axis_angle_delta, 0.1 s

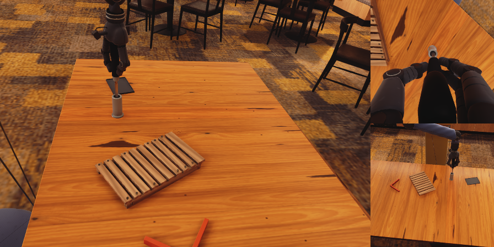R 572 207 209, -1 3 -100, -48 87 3, 17, tips 0 -19 174, 15 23 178, -15 17 176. Base. Camera 592 -812 708, 20 79 -58, 98 -18 10

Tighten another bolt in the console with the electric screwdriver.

position: 1.2 -1.4 3.2; rotation: -0.88 0.46 0.10 0.1; gripper: 0.2; thumb: 0.0 1.7 -0.7; index: 0.0 -1.8 -0.6; middle: 0.0 -1.2 -0.4
base: 0.0 0.0 0.0
